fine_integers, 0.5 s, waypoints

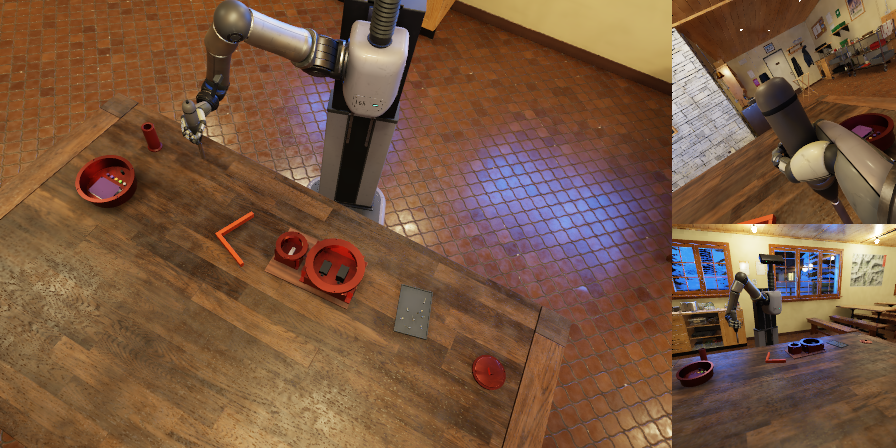R 323 -453 246, 86 47 -19, 48 -88 -2, 0, tips 15 41 101, 18 48 104, 3 45 104, -10 45 103. Base. Camera 1094 -50 1168, -52 1 -85, -14 99 10
32322,-45255,24616,-21310,-5237,-17531,0,1509,4133,10056,1757,4783,10435,336,4520,10373,-1014,4509,10288,0,0,0

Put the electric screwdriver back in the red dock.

24766,-61966,25691,-24667,1541,-20362,0,1862,4556,9949,1660,3778,10041,336,4535,10382,-1004,4452,10276,15,11,1
